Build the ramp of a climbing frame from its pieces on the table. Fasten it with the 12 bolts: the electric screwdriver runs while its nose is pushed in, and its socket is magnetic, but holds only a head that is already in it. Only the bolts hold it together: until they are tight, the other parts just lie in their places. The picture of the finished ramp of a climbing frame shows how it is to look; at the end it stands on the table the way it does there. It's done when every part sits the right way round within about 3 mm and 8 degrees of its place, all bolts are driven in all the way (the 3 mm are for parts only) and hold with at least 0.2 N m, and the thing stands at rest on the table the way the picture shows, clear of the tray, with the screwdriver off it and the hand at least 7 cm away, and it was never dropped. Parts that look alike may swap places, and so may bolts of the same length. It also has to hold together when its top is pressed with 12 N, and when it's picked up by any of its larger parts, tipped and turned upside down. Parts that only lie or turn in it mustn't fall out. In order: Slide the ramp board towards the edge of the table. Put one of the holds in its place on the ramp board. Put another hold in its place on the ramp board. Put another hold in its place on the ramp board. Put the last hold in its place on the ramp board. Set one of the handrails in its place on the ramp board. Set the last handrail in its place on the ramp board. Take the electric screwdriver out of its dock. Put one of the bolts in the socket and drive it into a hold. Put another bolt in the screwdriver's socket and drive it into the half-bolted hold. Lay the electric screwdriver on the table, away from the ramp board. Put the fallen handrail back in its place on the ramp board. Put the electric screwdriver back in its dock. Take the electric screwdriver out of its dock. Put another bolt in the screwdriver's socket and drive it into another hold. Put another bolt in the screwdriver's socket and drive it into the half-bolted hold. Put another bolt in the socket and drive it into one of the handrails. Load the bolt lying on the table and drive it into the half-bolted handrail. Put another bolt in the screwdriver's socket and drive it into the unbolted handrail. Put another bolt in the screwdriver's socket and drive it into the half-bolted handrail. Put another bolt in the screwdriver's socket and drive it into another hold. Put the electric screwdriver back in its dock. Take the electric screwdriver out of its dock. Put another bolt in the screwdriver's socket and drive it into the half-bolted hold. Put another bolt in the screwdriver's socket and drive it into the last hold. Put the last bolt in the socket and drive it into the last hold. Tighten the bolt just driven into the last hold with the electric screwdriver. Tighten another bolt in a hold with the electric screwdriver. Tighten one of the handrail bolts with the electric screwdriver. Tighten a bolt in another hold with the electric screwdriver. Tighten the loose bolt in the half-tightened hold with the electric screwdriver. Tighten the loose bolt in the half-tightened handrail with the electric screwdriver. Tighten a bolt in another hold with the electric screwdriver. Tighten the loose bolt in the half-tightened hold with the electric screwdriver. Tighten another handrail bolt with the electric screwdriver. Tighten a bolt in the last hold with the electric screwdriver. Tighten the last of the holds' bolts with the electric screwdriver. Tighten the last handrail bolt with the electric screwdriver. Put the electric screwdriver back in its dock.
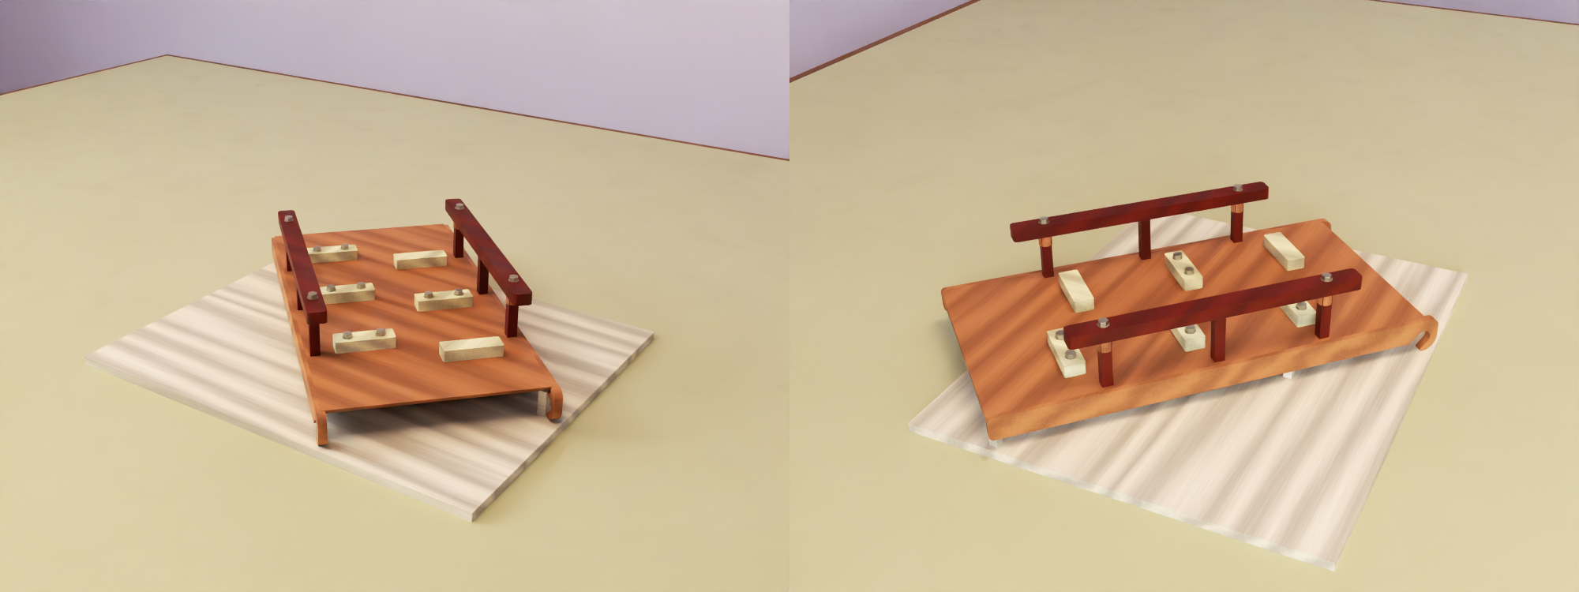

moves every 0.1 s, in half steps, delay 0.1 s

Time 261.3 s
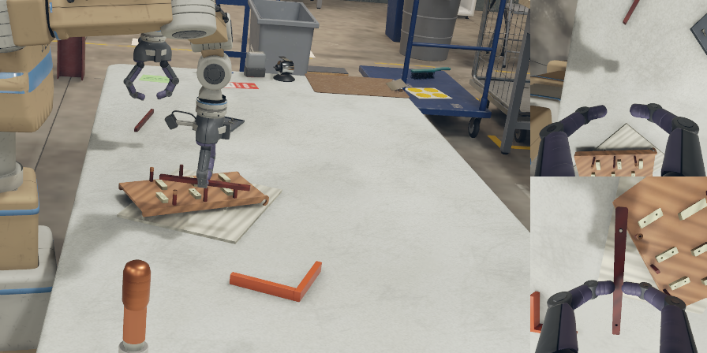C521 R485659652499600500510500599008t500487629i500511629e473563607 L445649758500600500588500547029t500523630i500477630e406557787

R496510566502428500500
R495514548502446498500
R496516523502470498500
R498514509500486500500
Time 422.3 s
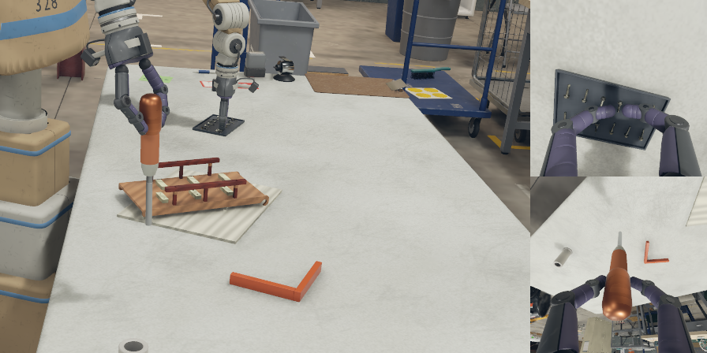C521 R464604578537591480548500588029t500476645i500522645e391544617 L488682815500600501497501400008t500513630i500488630e458576844

Ri500467485 L498506500t500498501i500502501
Lt500498499i500505498
Lt500495497i500510495
Ri500467484 Lt500493496i500512493
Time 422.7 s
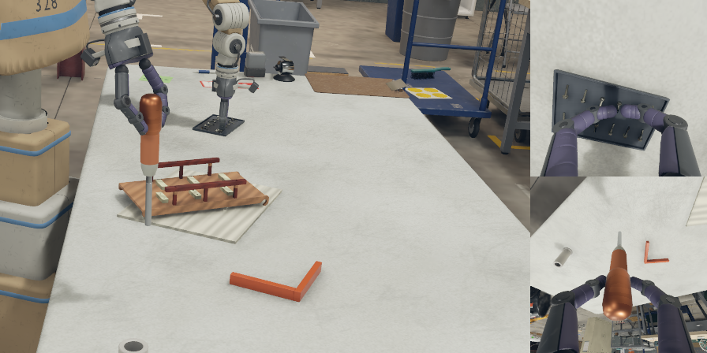C521 R464604578537591480548500588029t500476645i500522645e391544617 L488682814501600500497500400003t500510629i500491629e458576843

Lt500494497
L496502503
Lt500494498i500509496
L496504503i500510495
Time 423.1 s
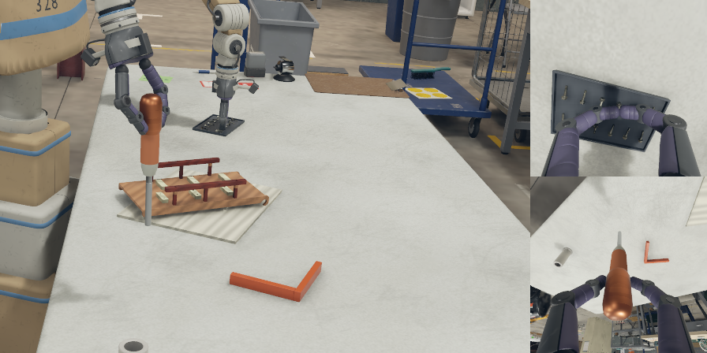C521 R464604578537591480548500588029t500476645i500522645e390544617 L488683814501600500497500400000t500508627i500494627e458576843

hold
hold
hold
L497502505
L497498505
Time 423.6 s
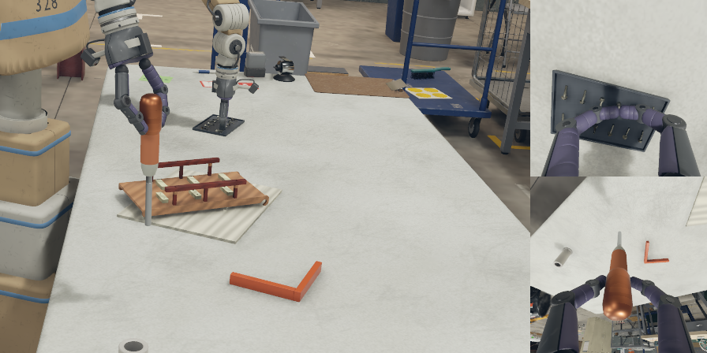C521 R464604578537591480548500588029t500476645i500522645e390544617 L488682814501600500497500400000t500508627i500494628e458576843

R497494507 L497492505
R496494511 L497486505t500494497
R496494523502498500500 L496486503
R497496537506494499500 L498488500
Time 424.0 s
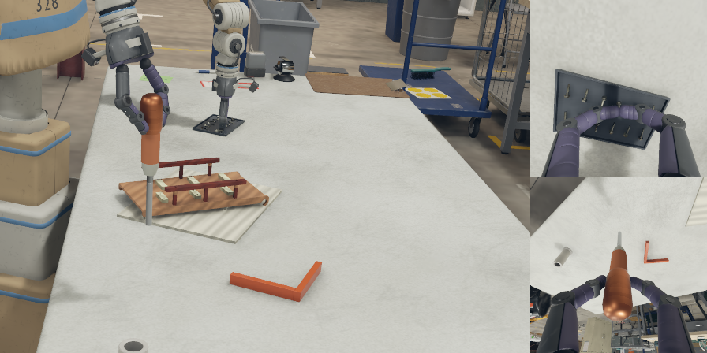C521 R465604579537591480548500588029t500476645i500522645e390544617 L488682815500600501497501400000t500508628i500494629e458575844

R501498559510492498500 L498480498500494500500
R500498575512490498500 L497468494500484500500
R500498587511488496500 L495464487500462500500
R499498590511488496500e484500491 L494470477500440500500i500510493
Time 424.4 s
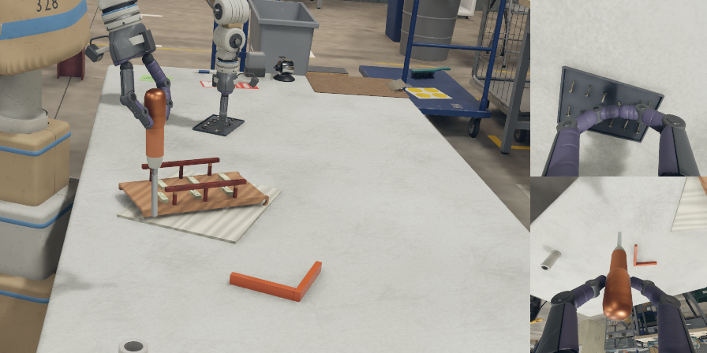C521 R465604590539591487543494590029t500476645i500522645e387544615 L488677814501600501502501400000t500508628i500494629e457573845

R499500592513488495500 L492476471500418500500
R501502589515488495500e491498498 L494484467500408500500
R501504589515486495500 L493490465500402502500
R501502591513486495500 L495492464498400500500
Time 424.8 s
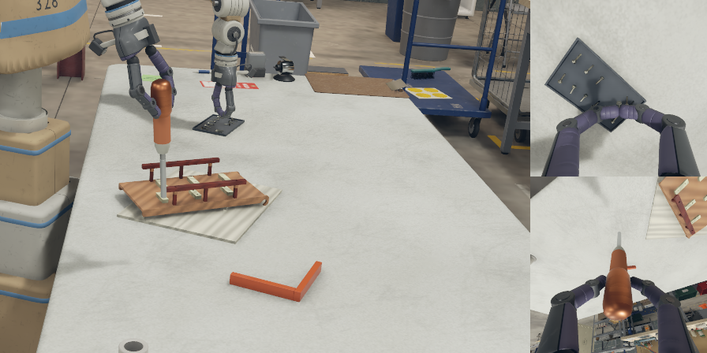C521 R466605605542591496537487592029t500476645i500522645e382545613 L487673809501600501545500410000t500508628i500494629e458573844

R501502591513488495500 L493492465500400500500
R501504591513488495500 L493494465500402500500
R503504589513488493500 L493494465500400500500
R503506589513488493500 L496494466500400500500
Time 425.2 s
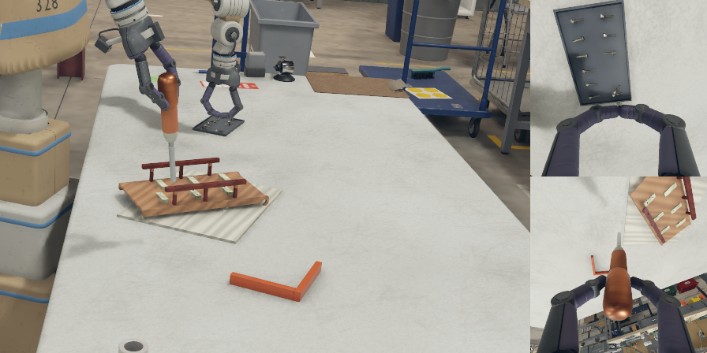C521 R467607626545589509527477593029t500476645i500522645e382547612 L486672801500600501595500469000t500508628i500494629e459576840

R503506591515488493500 L496494466500400500500
R503506591515488491500 L493494465500402500500e510500468
R502506595513486491500 L493494465500400500500
R500506596513488491500 L493494465500400500500e512492465
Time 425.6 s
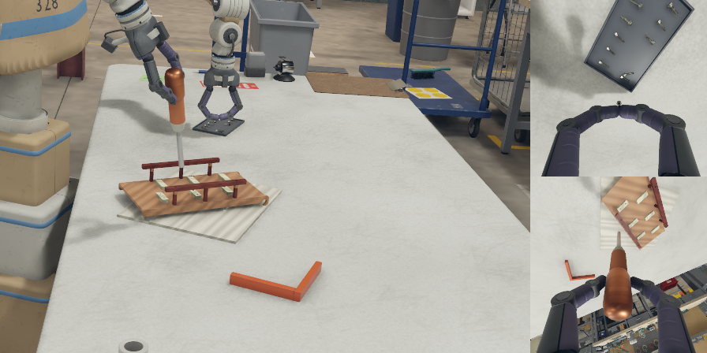C521 R468609645548585521518467593029t500476645i500522645e383549612 L485671794500600501593500538000t500508628i500494629e461579835

R501508593513488491500t500523491 L491496465500402500500
R502508595513488491500 L493494463500400500500e510494466
R503508593513488491500 L493494465498398502500e509494464
R501510593512488490500 L495494464499396506500e509492460
